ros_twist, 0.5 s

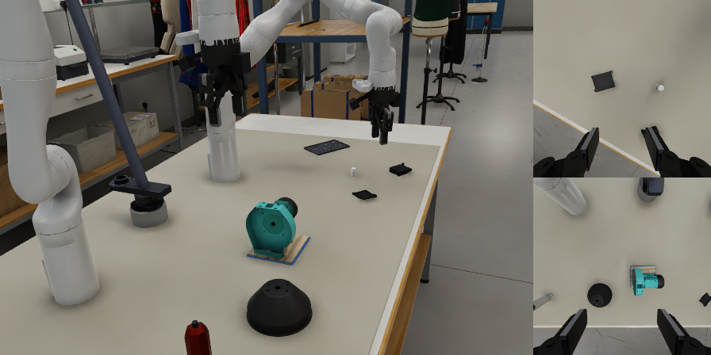R 357 -118 364, 0 0 -100, 0 100 0, 85. L 552 408 171, 0 0 -100, -55 84 0, 60. Camera 821 -890 605, -41 82 -39, 90 42 -6

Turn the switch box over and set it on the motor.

right_twist: {linear: {x: 0.000, y: 0.000, z: 0.000}, angular: {x: 0.00, y: 0.00, z: 0.00}}
right_gripper: {position: 0.085}
left_twist: {linear: {x: 0.052, y: 0.183, z: -0.130}, angular: {x: 0.01, y: 0.01, z: 0.56}}
left_gripper: {position: 0.060}
